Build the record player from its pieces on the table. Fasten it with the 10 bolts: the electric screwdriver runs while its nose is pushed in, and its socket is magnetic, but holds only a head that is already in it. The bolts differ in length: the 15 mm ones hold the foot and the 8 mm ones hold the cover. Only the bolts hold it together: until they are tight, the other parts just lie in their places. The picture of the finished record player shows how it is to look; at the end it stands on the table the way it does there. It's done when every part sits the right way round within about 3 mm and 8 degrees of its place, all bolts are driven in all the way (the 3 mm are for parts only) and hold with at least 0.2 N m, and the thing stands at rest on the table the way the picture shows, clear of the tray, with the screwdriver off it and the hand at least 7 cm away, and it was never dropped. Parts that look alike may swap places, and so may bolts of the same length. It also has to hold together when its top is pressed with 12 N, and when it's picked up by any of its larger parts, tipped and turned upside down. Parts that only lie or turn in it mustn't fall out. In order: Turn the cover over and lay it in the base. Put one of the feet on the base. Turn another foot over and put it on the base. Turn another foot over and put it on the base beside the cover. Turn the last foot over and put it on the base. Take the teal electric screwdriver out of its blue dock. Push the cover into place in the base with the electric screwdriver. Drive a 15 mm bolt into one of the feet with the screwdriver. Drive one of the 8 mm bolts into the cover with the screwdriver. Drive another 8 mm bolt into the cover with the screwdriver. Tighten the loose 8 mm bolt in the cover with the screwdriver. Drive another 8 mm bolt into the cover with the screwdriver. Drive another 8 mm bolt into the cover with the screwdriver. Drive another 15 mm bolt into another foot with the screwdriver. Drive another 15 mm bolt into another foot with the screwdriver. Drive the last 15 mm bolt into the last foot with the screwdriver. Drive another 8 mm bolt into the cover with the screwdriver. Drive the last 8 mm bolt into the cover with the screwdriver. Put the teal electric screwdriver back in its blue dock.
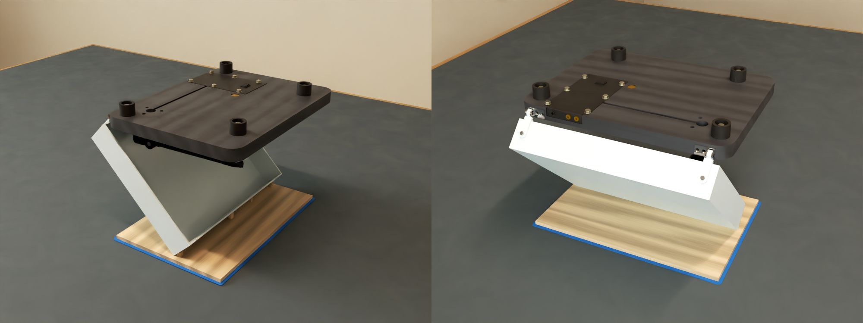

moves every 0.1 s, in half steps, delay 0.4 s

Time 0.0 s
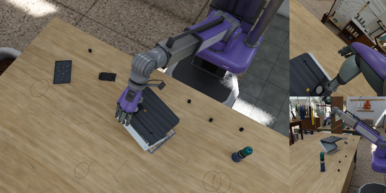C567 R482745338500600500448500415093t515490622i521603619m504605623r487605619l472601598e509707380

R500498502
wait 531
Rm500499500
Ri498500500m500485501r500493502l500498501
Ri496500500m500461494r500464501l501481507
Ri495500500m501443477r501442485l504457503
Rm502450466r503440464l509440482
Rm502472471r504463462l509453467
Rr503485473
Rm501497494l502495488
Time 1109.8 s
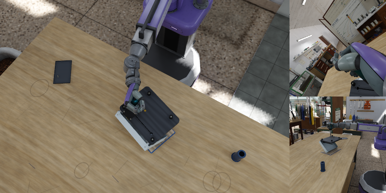C567 R494741336569505428428495431000t535565602i518532574m506529574r492526568l481528569e487746415

R415484530494518508500
R404492535492522508500
R398500538493524506500
R398510538495522503500
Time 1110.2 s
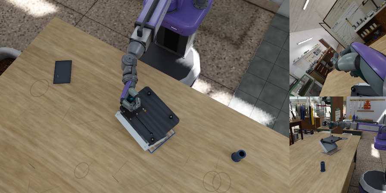C567 R488737337565503424425492435000t535565602i518532574m506529574r491526568l481527569e484744417

R399518542496522499500
R401526548497522497500r500501496
R405532549499520496500
R409538548499520496500
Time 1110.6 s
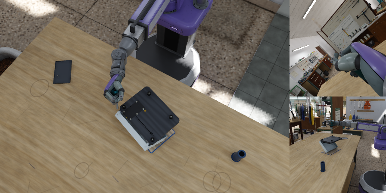C567 R469735343554501416417485446000t535565602i518532574m506529574r491526568l481527569e475744423

R409540548499520494500r500500496
R412540550500520494500l501500483
R413538553500520494500
R415536557501520496500
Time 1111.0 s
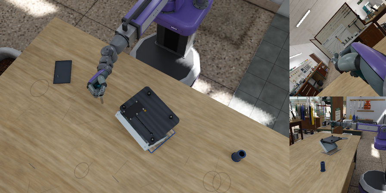C567 R449740352542499409410485459000t535565602i518532574m506529574r491526568l481527569e466750430

R415534557500522498500
R410532558501522498500
R411530556502522500500l502500483
R411528556502522500500
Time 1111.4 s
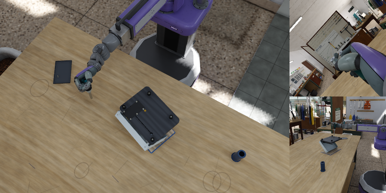C567 R430749362529496404405488471000t535565602i518532574m506529574r492526568l481527569e457757437

R412526558502524500500
R412524558502524500500
R412528560504524499500
R414528557504524499500
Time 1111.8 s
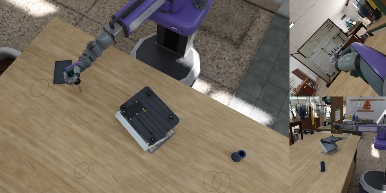C567 R411756373515496401402489485000t535565602i518532574m506529574r492526568l481527569e449762444

R412528560506524499500
R414528559505522497500
R416530561505522495500
R420532558505522495500
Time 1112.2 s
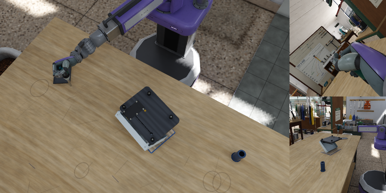C567 R393761385500496400401490501000t535565602i518532574m506529574r492526568l481527569e440767450

R434532550503520495500
R449532542503516495500
R468528529503510497500
R480522520503506497500
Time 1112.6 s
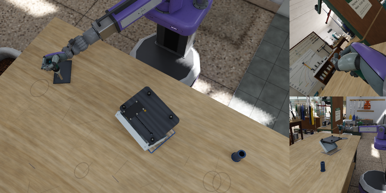C567 R375768397484499401402491516000t535565602i518532574m506529574r492526568l481527569e430771456

R490514509
R497508505
R500504502
hold
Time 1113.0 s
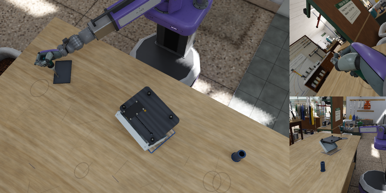C567 R363775406474501403404494526000t535565602i518532574m506529574r492526568l481527569e424775460

hold
hold
hold
hold
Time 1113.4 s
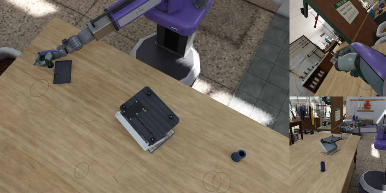C567 R362778407473502404404494527000t535565602i518532574m506529574r492526568l481527569e423777460

hold
Rr501499496
hold
hold
Rr500500496
hold
hold
hold
hold
Rr499500496
hold
Rr499501496
Rr500501496
Rl502500484
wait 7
R502504500
R501510498502502500500
R502512500
R502510500
R502506501
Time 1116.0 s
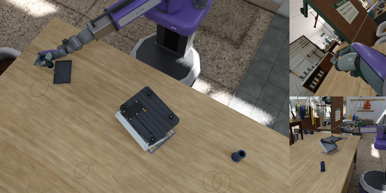C567 R362778407473502404404494527000t535565602i518532574m506529574r492526568l481527569e423777460

R502502500502498500500
R505498503502494501500
R508498506502488501500
R515498511500478500500
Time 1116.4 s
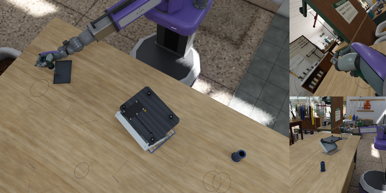C567 R362780407472502404404494528000t535565602i518532574m506529574r492526568l481527569e424779460

R522498513500468500500
R527500516502464500500r500500496
R527500518502462500500
R527500518502462500500
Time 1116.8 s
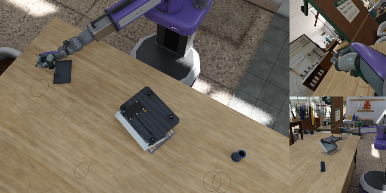C567 R363781407476503403403493524000t535565602i518532574m506529574r492526568l481528569e423779461

R527500518502462500500
R526498520502462500500
R526498522500462500500
R526498522500462500500
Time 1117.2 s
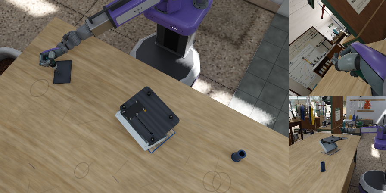C567 R368781409498502400400493502000t535565602i518532574m506529574r492526568l481528569e419780469

R527498524500462500500
R526498522500462500500
R524498523500462502500
R524498523500462502500l501500484
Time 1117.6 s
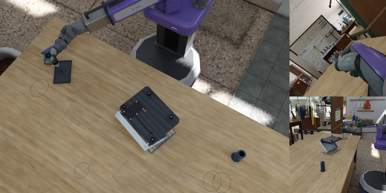C567 R374781413523503403403494477000t535565602i518532574m506529574r492526568l481528569e413779477

R523498525500462500500
R523498527500462500500r499500496
R522496528500462500500
R522496528500464500500
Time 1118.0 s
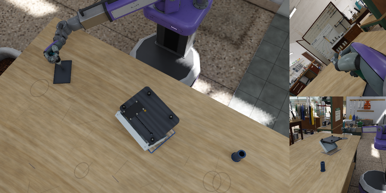C567 R381781417547503412412494453000t535564602i518532574m506529574r492526568l481528569e405780482

R523496527500462500500
R524496529499462502500r500500496
R520496530499462502500
R517496533499462502500
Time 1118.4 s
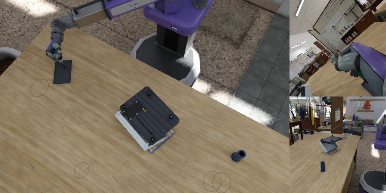C567 R386781423567503426426494433000t535564602i518532574m506529574r491526568l481527569e397780485

R517496533500462502500
R515498527500468502500
R511496518500478500500
R507494511498486500500
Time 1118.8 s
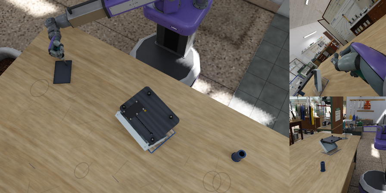C567 R391781429583503445445494417000t535564602i518532574m506529574r491526568l481527569e389780486

Rr500500496
R502492500
R502488500500500502500
R502488500
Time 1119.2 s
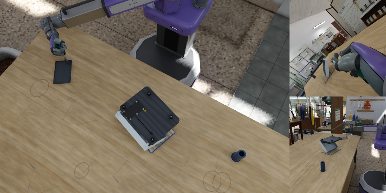C567 R394781435593503463463495407000t535564602i518532574m506529574r491526568l481527569e382780485

R502490501500502502500
R501492498500508502500
R499492496500516502500
R496494493500526500500l502500483
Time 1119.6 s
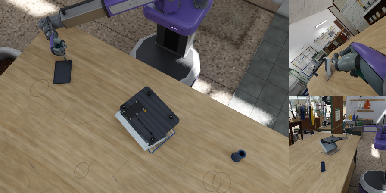C567 R395780435594502466466494406000t535564602i518532574m506529574r492526568l481527569e381779484

R493496489500532500500
R493496487500536502500
R492496485500538502500
R491496488500540502500
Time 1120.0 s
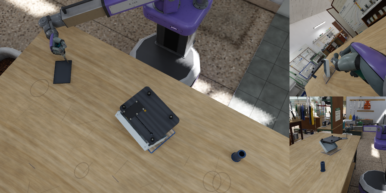C567 R394779435592503461461494408000t535564602i518532574m506529574r492526568l481527569e383778485

R489498490500540500500
R489498490500540500500
R489496490500540500500
R490496492502540501500
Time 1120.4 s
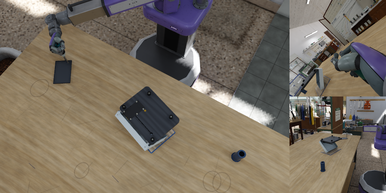C567 R392778431580503441441494420000t535564602i518532574m506529574r492526568l481527569e392778489

R488496495502540501500
R488498495502540500500
R488498495500540500500
R487498497500540500500r501500496
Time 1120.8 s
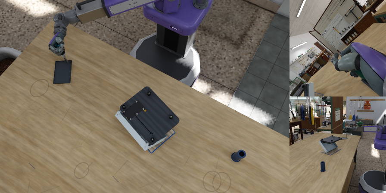C567 R389778429562502421422494438000t535564602i518532574m506529574r492526568l481527569e404778491

R485496498500540500500
R485496498502540500500
R485496500502540501500
R488498501502540501500r500500496
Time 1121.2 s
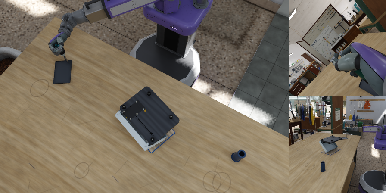C567 R385778427539502408408494461000t535564602i518532574m506529574r492526568l481527569e415777490

R486498502500540500500
R486498502500540500500r499500497
R486498503500540500500
R486498503502538500500
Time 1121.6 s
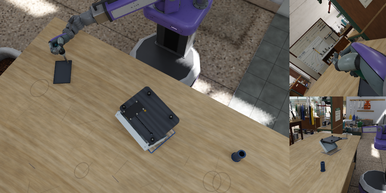C567 R381778426513503401401494487000t535564602i518532574m506529574r492526568l481527569e425776487

R488498503501536498500
R491498504501528498500l502500484
R495500503502520500500
hold
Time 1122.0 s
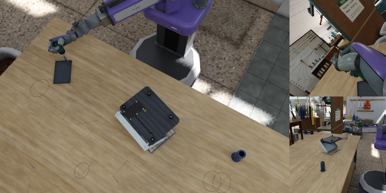C567 R377778427486502401401493513000t535564602i518532574m506529574r492526568l481527569e433776482

R500500500500504500500
hold
hold
hold
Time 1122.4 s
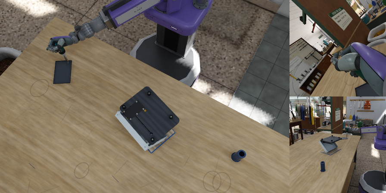C567 R374778428468503405406494532000t535564602i518532574m506529574r492526568l481527569e438776478

hold
hold
hold
hold
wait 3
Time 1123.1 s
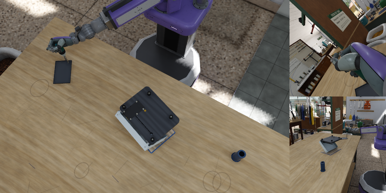C567 R373778428466502406406494534000t535564602i518532574m506529574r491526568l480527569e439776477

Rl501500484
hold
hold
hold
Rr500500497l502500484
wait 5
Rl502500483
hold
hold
hold
R500502500
R498508500
R498512500
R500510500
R500506502
R502504501
R502500501502496500500
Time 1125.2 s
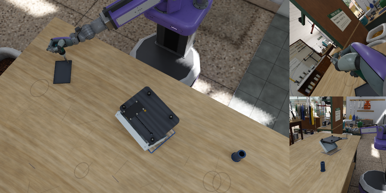C567 R373779428466502406406494534000t535564602i518532574m506529574r492526568l481527569e438777477

R504498499502490500500r501501497
R508498498500482500500
R511498495500472500500
R514500497502466500500
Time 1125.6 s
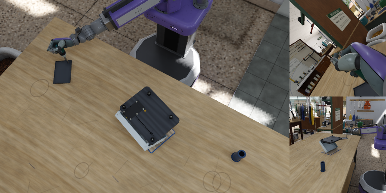C567 R373781428466502406406494534000t535564602i518532574m506529574r492526568l481527569e438779477

R516500498502464500500r499500496
R516500498502464500500
R516500498502464500500
R515500500502464500500
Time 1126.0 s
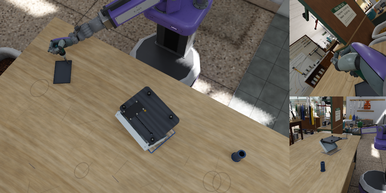C567 R375781427480502402402493520000t535564602i518532574m506529574r492526568l481527569e435779480

R516500500502464500500
R515500502500464500500
R515498502500464500500
R514498505500464500500
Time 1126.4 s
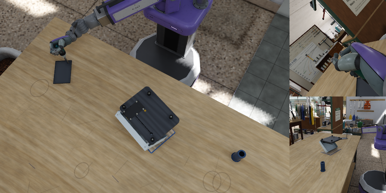C567 R379781427504503400400494496000t535564602i518532574m506529574r492526568l481528569e429779485

R516500504500464500500
R514498505500464500500
R514498505500464500500r500500497
R512498505498468500500
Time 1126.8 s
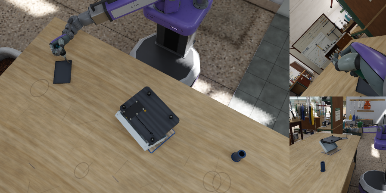C567 R383781427528503404404494472000t535564602i518532574m506529574r492526568l481528569e421779489

R509498504498476500500
R507498504499484502500
R508498506
R508498508r499499496
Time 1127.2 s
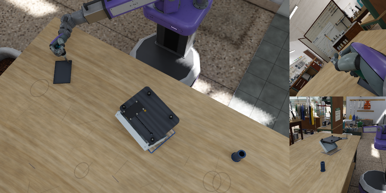C567 R387781428549503413413495450000t535564602i518532574m506529574r492526568l481528569e411779491

R508498508
R508498508
R508498508
R508496506r500500497
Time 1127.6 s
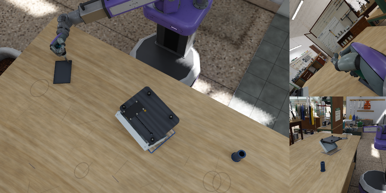C567 R389781429557503418418494443000t535564602i518532574m506529574r492526568l481528569e406779492

R505496505
R503494503
R500490502
R500488498502500500500
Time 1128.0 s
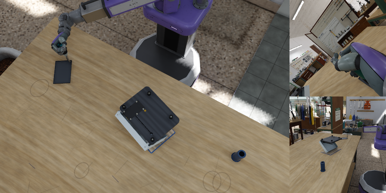C567 R390781431557503418418493443000t535564602i518532574m506529574r491526568l481527569e408779493

R499490496
R497494488506506500500
R495498481511512501500
R494502470517518502500
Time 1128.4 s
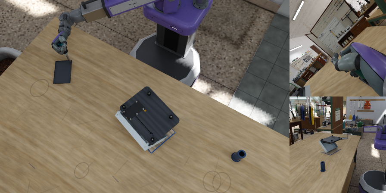C567 R391780431557503418418494443000t535564602i518532574m506529574r491526568l481527569e409779493

R491508463523522502500
R485512458527528501500r500501497
R483514457529530501500
R481518459529530501500
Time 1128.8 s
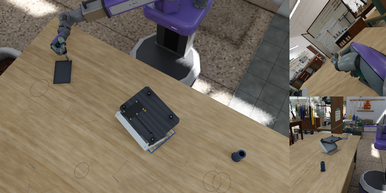C567 R389780428553506416416496446000t535564602i518532574m506529574r491526568l481527569e410777492

R480520462532530502500
R476520463532530502500
R475522465532530502500
R474524470530530503500
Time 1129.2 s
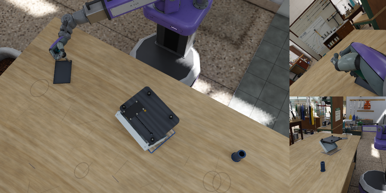C567 R386783419538522410407504462000t535564602i518532574m506529574r492526568l481527569e415771485

R472524472530530503500
R470526473530530503500
R469530475532530502500r500500496
R468530479532530502500
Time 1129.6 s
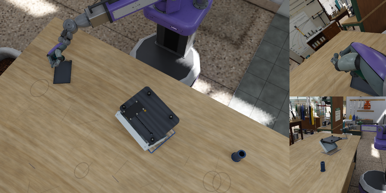C567 R380789412520540411402509482000t535564602i518532574m506529574r492526568l481527569e420767475

R467530484530530503500
R465530486529530501500
R465530491531530500500
R464528495532530502500
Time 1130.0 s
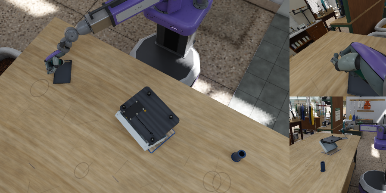C567 R373796407503557418401510504000t535564602i518532574m506529574r492526568l481527569e422765463

R465528499532530502500
R463530501532532502500
R462532506531532500500
R463532508531530500500
